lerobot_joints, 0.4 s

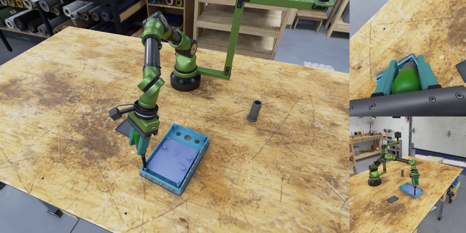R joints 13 48 43 62 -72 82 -145, 596 43 940, 30 -17 -94, -50 -87 0, 37. Camera 924 304 1481, -65 -26 -72, -36 93 -2
{"j1.pos": 12.9, "j2.pos": 47.9, "j3.pos": 43.2, "j4.pos": 61.6, "j5.pos": -72.0, "j6.pos": 82.2, "j7.pos": -144.5, "grip.pos": 39}

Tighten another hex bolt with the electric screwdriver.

{"j1.pos": 12.6, "j2.pos": 47.8, "j3.pos": 42.7, "j4.pos": 61.2, "j5.pos": -71.6, "j6.pos": 82.9, "j7.pos": -145.2, "grip.pos": 29}
